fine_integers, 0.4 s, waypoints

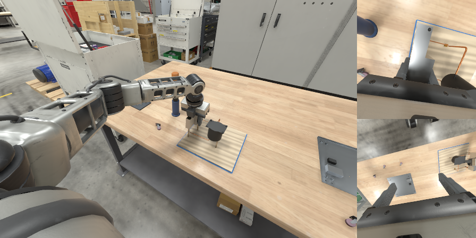R 479 -155 430, 0 0 -100, 0 100 0, 110. L 583 258 60, 20 0 -98, 0 -100 0, 34. Base. Head 33 40. Camera 112 47 503, 64 42 -64, 54 -84 0
47892,-15454,43042,45,-31403,1,11000,58331,25796,5964,31229,72,3223,3438,0,0,0,5761,6985

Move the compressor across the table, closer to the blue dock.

47773,-15516,43074,42,-31404,-7,11000,58221,25647,6263,30865,169,3143,0,-3,-3,-1,5749,6995
